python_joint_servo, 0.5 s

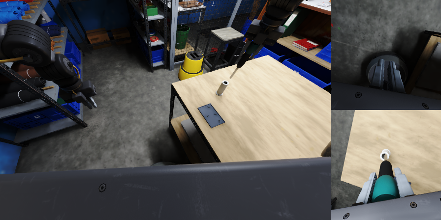R joints 129 37 -129 80 -78 26 -16, 597 -408 291, 12 -4 -99, -60 -80 -5, 35. L joints 118 48 -119 123 -73 11 5, 440 331 152, -1 0 -100, 38 -92 0, 9. Torso joints 658. Base. Camera 121 -3 581, 54 -3 -84, -5 -100 0
right.servo_j([2.254, 0.641, -2.247, 1.389, -1.364, 0.461, -0.278])
right.gripper.move(0.035)
left.servo_j([2.052, 0.840, -2.084, 2.154, -1.279, 0.188, 0.084])
left.gripper.move(0.009)
torso.move(0.658)
base.move(0.000, 0.000, 0.000)

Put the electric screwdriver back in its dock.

right.servo_j([2.245, 0.650, -2.224, 1.431, -1.354, 0.438, -0.229])
right.gripper.move(0.000)
left.servo_j([2.052, 0.841, -2.084, 2.156, -1.279, 0.187, 0.085])
left.gripper.move(0.010)
